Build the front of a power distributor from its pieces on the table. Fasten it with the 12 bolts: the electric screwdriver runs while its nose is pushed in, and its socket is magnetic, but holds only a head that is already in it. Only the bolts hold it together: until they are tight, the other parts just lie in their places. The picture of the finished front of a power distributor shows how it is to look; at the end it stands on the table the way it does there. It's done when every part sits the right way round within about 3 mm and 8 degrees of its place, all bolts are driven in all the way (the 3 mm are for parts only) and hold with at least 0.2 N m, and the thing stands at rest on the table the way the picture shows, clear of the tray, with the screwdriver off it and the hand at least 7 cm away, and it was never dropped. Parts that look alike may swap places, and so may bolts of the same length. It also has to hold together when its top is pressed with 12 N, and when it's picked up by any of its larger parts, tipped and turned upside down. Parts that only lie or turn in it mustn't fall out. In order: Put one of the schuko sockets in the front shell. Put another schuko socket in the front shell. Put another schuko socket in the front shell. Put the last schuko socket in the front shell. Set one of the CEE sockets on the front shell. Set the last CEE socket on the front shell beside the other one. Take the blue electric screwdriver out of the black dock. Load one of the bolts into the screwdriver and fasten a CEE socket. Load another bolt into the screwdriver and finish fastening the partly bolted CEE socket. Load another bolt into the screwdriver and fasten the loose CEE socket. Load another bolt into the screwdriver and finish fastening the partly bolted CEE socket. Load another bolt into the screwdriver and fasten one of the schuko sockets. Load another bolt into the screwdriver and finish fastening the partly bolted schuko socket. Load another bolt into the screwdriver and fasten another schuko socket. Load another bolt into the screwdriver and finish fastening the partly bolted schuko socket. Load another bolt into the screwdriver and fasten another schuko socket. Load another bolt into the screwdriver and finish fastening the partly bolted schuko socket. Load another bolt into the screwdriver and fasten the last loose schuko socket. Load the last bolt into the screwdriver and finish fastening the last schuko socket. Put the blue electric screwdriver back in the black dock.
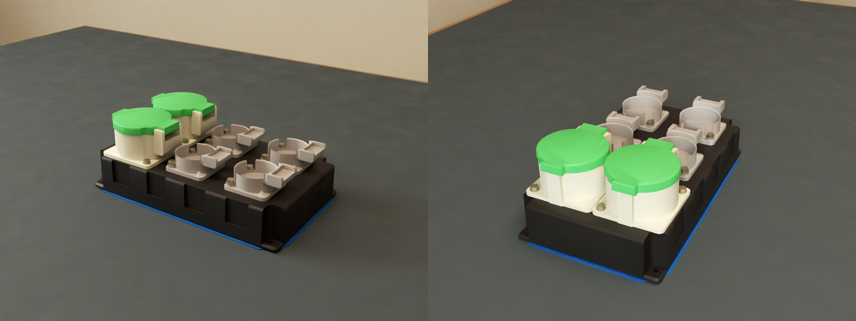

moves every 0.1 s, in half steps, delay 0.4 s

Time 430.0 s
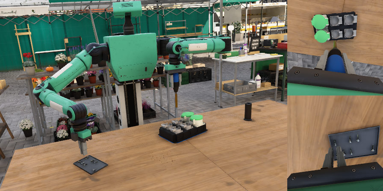C515 R415638511500600501575500434009e351574578 L538583585500600500406500466036e617531633

L499508503
hold
L501496502
hold
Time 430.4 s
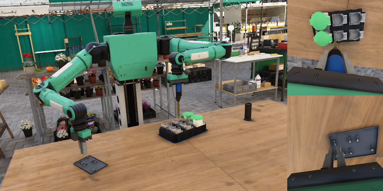C515 R416638511500600501575500433009e351573578 L541596587500600500406500466036e619539637

hold
hold
hold
hold
hold
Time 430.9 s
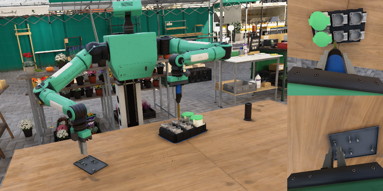C515 R416638511500600501575500434009e351573578 L541598586500600500406500466036e619540637

hold
hold
hold
hold
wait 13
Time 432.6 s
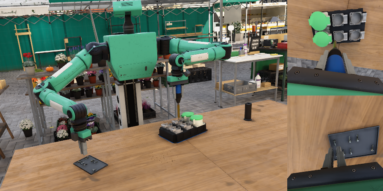C515 R416638511500600501575500434009e351573578 L541598586500600500406500466036e619540637

hold
hold
hold
hold
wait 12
